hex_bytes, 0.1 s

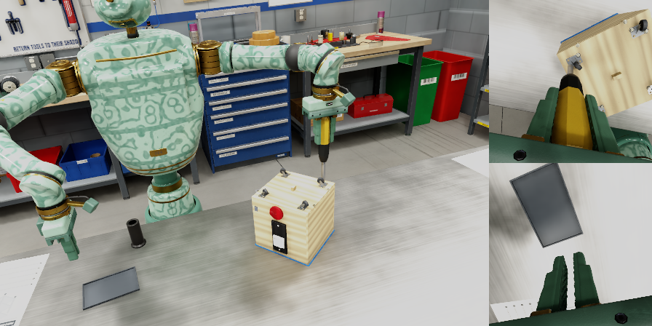R -477 558 669, 0 100 0, 26 0 -96, 9. L 184 409 898, -1 100 1, -96 -1 -26, 28. Base. Camera 730, -4 46 89, 100 9 0

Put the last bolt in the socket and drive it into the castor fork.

800800800800800800EA07FB800806800800800FFF800800800
